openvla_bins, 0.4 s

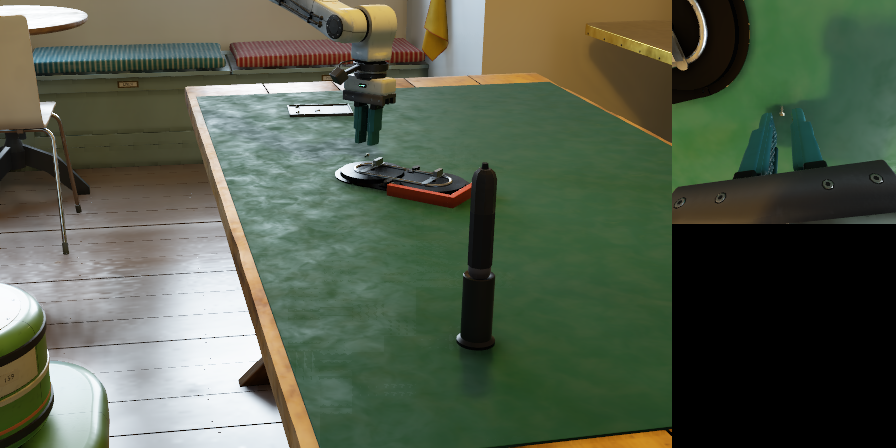R 62 -173 2064, -4 95 29, -81 -20 55, 19. Base. Camera 578, 0 -94 -34

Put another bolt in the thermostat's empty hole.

129 134 128 135 166 134 52 128 128 128
